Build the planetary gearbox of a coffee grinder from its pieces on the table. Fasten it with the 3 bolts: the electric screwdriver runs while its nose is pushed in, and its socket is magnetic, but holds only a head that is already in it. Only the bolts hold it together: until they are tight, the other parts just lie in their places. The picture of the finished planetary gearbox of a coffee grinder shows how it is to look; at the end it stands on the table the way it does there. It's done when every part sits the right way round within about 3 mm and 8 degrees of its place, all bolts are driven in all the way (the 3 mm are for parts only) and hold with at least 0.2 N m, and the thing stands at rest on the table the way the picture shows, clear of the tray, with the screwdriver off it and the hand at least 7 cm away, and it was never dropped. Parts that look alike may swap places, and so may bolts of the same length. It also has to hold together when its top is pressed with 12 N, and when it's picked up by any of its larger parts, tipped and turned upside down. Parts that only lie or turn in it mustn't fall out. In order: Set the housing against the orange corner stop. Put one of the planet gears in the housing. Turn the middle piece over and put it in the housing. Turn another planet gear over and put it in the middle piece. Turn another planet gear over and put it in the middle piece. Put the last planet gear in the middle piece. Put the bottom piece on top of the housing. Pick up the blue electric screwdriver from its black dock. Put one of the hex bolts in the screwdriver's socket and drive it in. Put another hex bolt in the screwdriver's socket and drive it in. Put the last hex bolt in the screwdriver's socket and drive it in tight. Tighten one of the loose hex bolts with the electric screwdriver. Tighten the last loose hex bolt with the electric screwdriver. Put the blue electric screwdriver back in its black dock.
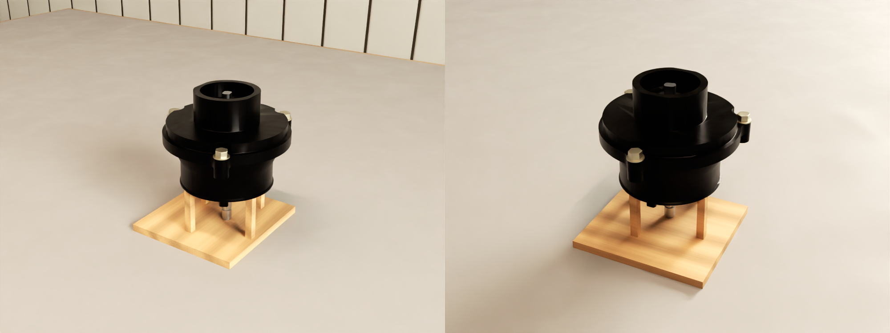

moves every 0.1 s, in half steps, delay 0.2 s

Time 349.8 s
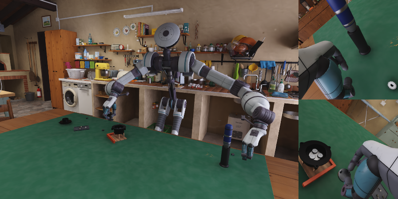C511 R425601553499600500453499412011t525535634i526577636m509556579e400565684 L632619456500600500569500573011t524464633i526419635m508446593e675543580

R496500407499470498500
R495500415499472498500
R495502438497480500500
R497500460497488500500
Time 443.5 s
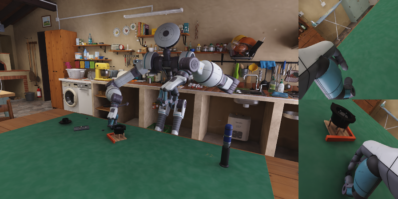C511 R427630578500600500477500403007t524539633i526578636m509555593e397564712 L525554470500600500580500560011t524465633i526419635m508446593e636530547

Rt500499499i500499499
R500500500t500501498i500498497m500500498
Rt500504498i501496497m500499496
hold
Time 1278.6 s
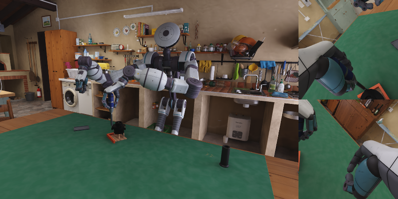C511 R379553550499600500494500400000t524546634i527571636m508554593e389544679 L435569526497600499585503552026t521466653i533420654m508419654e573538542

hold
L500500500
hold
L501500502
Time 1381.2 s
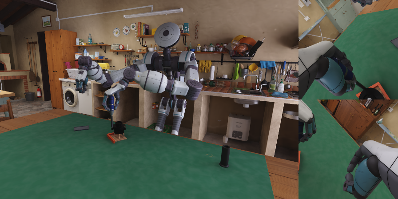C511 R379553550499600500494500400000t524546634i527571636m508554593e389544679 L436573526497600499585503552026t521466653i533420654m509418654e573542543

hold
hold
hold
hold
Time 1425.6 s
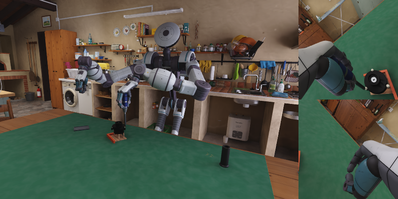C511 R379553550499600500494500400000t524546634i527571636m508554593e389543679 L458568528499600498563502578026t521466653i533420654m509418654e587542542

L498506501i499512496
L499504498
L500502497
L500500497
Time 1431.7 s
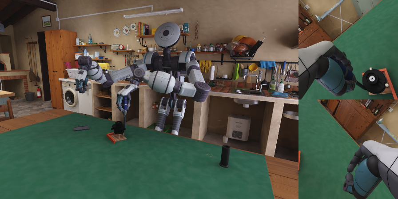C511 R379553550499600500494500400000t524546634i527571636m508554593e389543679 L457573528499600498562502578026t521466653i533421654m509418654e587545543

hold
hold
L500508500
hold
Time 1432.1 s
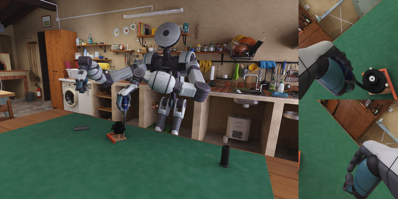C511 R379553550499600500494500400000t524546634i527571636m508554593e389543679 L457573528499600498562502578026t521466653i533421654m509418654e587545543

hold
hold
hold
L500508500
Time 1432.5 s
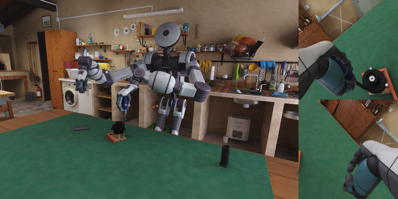C511 R379553550499600500494500400000t524546634i527571636m508554593e389543679 L457574528499600498562502578026t521466653i533421654m509418654e587545543

hold
hold
hold
L500508500t495472491
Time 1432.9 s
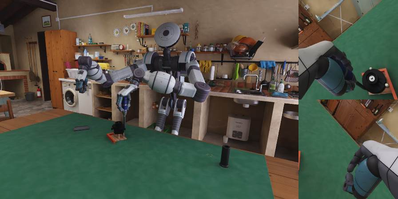C511 R379553550499600500494500400000t524546634i527571636m508554593e389543679 L457574528499600498562502578026t523467653i533421654m509419654e587545543

Lt491472491m500510496
L498508501m500512495
Lt499473492m500515495
Lt501474492
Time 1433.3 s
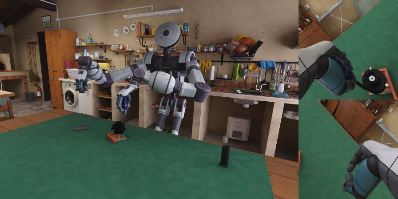C511 R379553550499600500494500400000t524546634i527571636m508554593e389543679 L457574528499600498562502578026t522466653i533420654m509418654e587545543

L502510499t502474492
hold
hold
Lt503473492
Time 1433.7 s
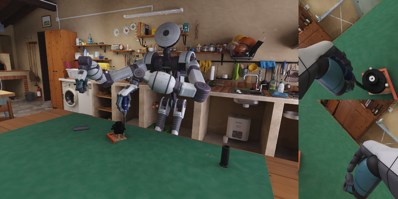C511 R379553550499600500494500400000t524546634i527571636m508554593e389543679 L457574528499600498562502578026t520466653i533421654m510417654e588545543

L500510500
hold
hold
L500510500
Lm499516494
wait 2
Lt504473492
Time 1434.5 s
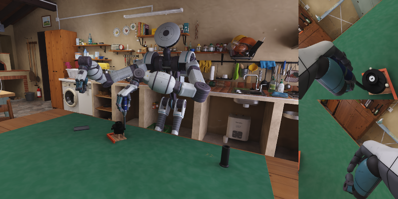C511 R379553550499600500494500400000t524546634i527571636m508554593e389543679 L457574528499600498562502578026t520466653i533421654m510417654e587545543

hold
hold
hold
hold
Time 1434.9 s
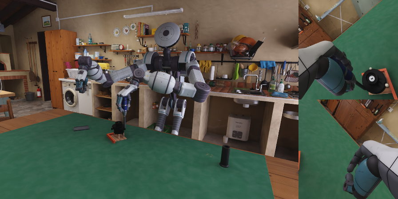C511 R379553550499600500494500400000t524546634i527571636m508554593e389543679 L457574528499600498562502578026t520466653i533421654m509417654e587545543

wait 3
Li498511497
hold
hold
L503506500500498500500
L503502500500494500500
L500500500502490499500
L499498498502490499500
L500496500500500500500
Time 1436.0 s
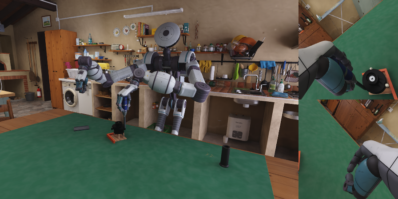C511 R379553550499600500494500400000t524546634i527571636m508554593e389543679 L458574528499600498561502579026t520466653i533420654m509417654e587545543

L500496500500510500500
L502496499500504500500
L502494499500492500500
L500492503500496500500
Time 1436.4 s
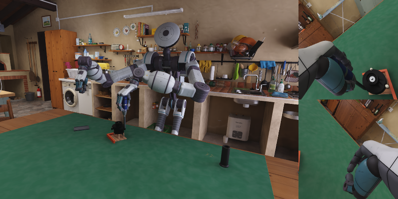C511 R379553550499600500494500400000t524546634i527571636m508554593e389543679 L457573528499600498561502579026t521466653i533420654m509418654e587545543

L498490501500508500500t503473491
L501490502498504501500
L503492500500492500500
L501492502
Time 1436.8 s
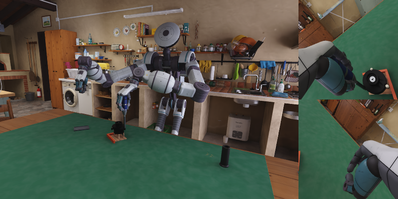C511 R379553550499600500494500400000t524546634i527571636m508554593e389543679 L457572528499600498561502579026t521466653i533420654m509418654e587545543

L498490501500502500500e499488496
L500492503
hold
hold
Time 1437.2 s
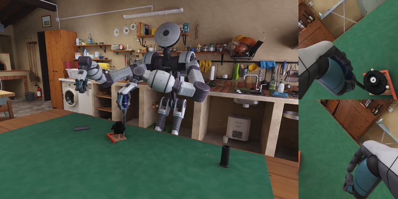C511 R379553550499600500494500400000t524546634i527571636m508554593e389543679 L457571528499600498559502581026t522466653i533420654m509418654e586544543

hold
hold
hold
hold
Lt502473491
hold
L500498500
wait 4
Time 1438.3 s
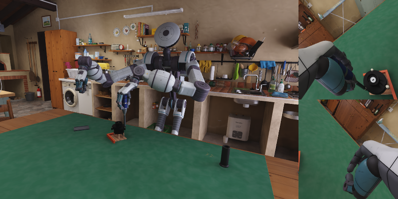C511 R379553550499600500494500400000t524546634i527571636m508554593e390543679 L458570528499600498560502580026t522466653i533420654m509418654e587544542

hold
hold
Lt501473491
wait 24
Li499512497
hold
hold
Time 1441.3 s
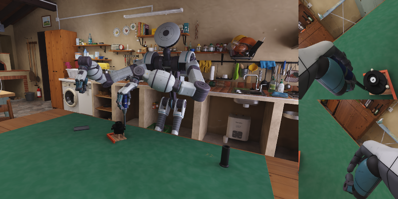C511 R379553550499600500494500400000t524546634i527571636m508554593e390543679 L457570528499600498560502580026t521466653i533420654m509417654e587544543

hold
hold
hold
hold
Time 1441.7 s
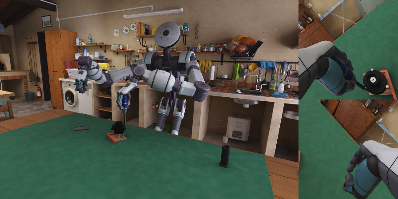C511 R379553550499600500494500400000t524546634i527571636m508554593e390543679 L457570528499600498560502580026t521466653i534421655m509417654e587544543

hold
hold
Lt503473492
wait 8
Lt503473491
hold
hold
hold
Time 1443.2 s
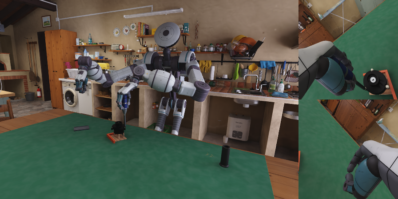C511 R379553550499600500494500400000t524546634i527571636m508554593e390543679 L457570528499600498560502580026t521466653i534421655m509417654e587544543

Li497511496
hold
hold
hold
hold
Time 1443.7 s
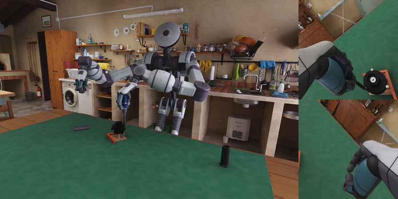C511 R379553550499600500494500400000t524546634i527571636m508554593e390543679 L457571528499600498560502580026t521466653i534420654m509417654e587544543

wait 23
Lt502473492
Lm499516494
hold
hold
Lt502473491
Li499511497
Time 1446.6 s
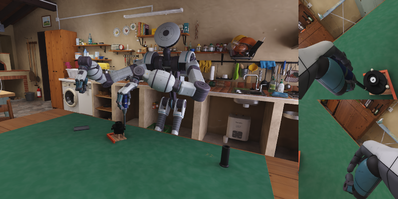C511 R379553550499600500494500400000t524546634i527571636m508554593e390543679 L457571528499600498560502580026t521466653i533421654m509418654e587544543

hold
hold
hold
hold
hold
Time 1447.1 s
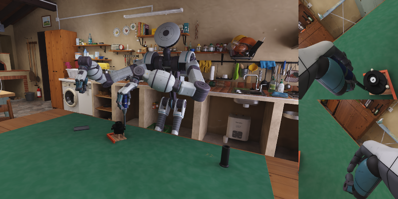C511 R379553550499600500494500400000t524546634i527571636m508554593e390543679 L457571528499600498560502580026t521466653i534421654m509418654e587544543

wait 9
L500492500
L500480500
L504466499
L514456495
L529452488499502498500
L550456476
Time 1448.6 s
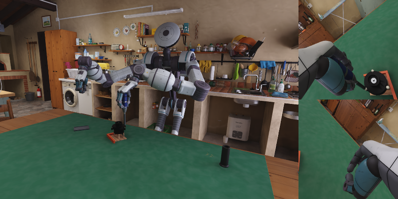C511 R379553550499600500494500400000t524546634i527571636m508554593e390543679 L458567528499600498560502580026t521466653i534421654m509418654e586542542

L571464465500504500500e571476493
L585480457
L591486454500504500500
L594492452502504499500e597486508
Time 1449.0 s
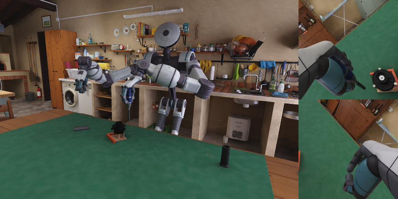C511 R379554550500600500494500400000t524546634i527571636m508554593e390543679 L467559523499600498561502579026t521466653i534421654m509418654e595538540

L594490452502504499500
L598492454500504500500
L597494455500504500500e598482522
L595494456500504500500
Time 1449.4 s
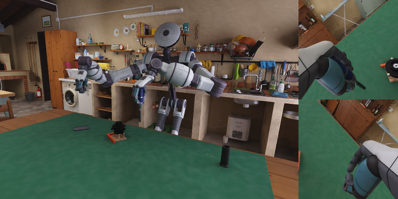C511 R379553550499600500494500400000t524546634i527571636m508554593e389543679 L487557513499600498563502577026t521466653i534421654m509418654e615535542

L592492456500504500500
L596494454500504500500
L596492451500504500500
L593492453e573472529
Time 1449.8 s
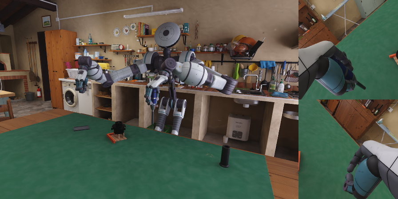C511 R379553550499600500494500400000t524546634i527571636m508554593e390543679 L507556503499600498566502575026t521466653i534421654m509418654e635531547

L590494453502502499500
L592490456500504500500
L595490456500504500500
L598492454500504500500
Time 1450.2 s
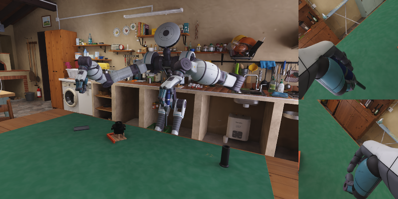C511 R379553550499600500494500400000t524546634i527571636m508554593e389544679 L527555492499600498567502574026t521466653i534421654m509418654e650526553

L597492452500504500500e554470534
L596492454500504500500
L591490454
L592492456500504500500
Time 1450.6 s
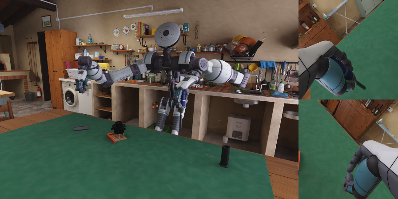C511 R379553550499600500494500400000t524546634i527571636m508554593e390543679 L548554482499600498570502571026t521466653i534421654m509418654e663521560

L597490452
L600490450500504500500
L598490454500504500500
L592490456499504498500e519480515
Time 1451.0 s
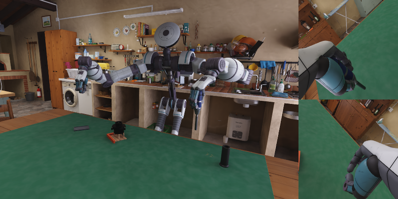C511 R379554550499600500494500400000t524546634i527571636m508554593e390543679 L568552472499600498572503569026t521466653i534421654m509418654e671516566

L587492458
L585494457499502498500
L581502460500502500500
L561510471500502500500
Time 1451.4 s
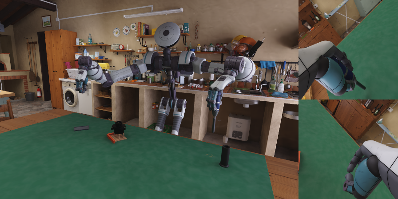C511 R379553550499600500494500400000t524546634i527571636m508554593e390543679 L588551462499600498574503567026t521466653i534421654m509418654e675513570

L538516481
L518516491i497511496
L506512498
hold
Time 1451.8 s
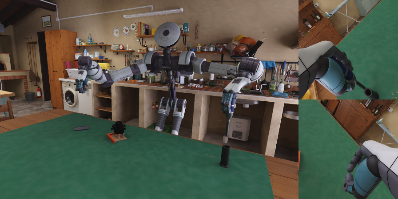C511 R379553550499600500494500400000t524546634i527571636m508554593e390543679 L601553455498600498575503566026t521466653i534421654m509418654e676513570

Lt501474492
hold
L500498500500502500500
hold
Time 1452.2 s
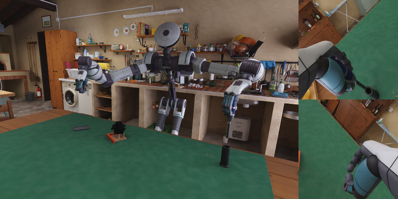C511 R379553550499600500494500400000t524546634i527571636m508554593e390543679 L602555455499600497575503566026t521466653i533420654m509418654e676514571

L498496501
hold
hold
hold
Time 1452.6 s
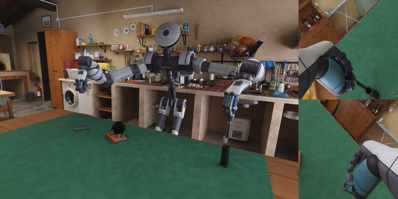C511 R379553550499600500494500400000t524546634i527571636m508554593e390543679 L602555455499600498575503566026t521466653i533421654m509418654e676514570

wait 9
L500498500
L500504500
L498512501
L498522501
L500530503
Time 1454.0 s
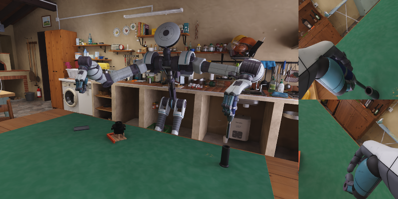C511 R379553550499600500494500400000t524546634i527571636m508554593e390543679 L602555455499600497575503566026t521466653i533421654m509418654e676514570

L501536502
L501536502m500516493
L500538500
L498536501
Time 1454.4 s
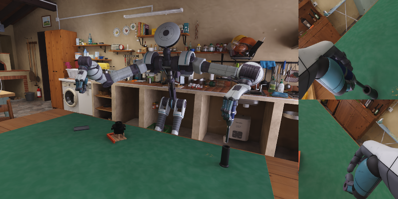C511 R379553550499600500494500400000t524546634i527571636m508554593e390543679 L602562455499600498575503566026t521466653i533421654m509418654e676515571

L497542500502500499500t501473491m499516494e499506498
L499546498
L500552497
L502552499i499511497
